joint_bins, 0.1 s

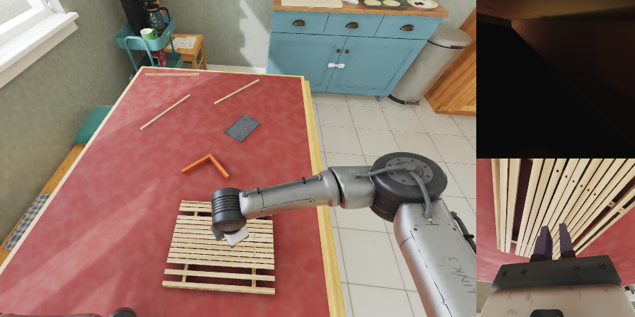R joints 84 14 -106 108 78 -76 -26, 405 19 89, 1 -1 -100, -84 -54 0, 16. L joints 41 62 -109 129 -69 70 -112, 37 213 39, -92 -31 -24, 32 -95 0, 40. Torso joints 384. Base. Head 0 54. Camera 233 0 684, 59 0 -81, 0 -100 0

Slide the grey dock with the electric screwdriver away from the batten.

128 128 128 128 128 128 128 42 128 130 128 128 128 129 126 81 128 128 128 128 128 128
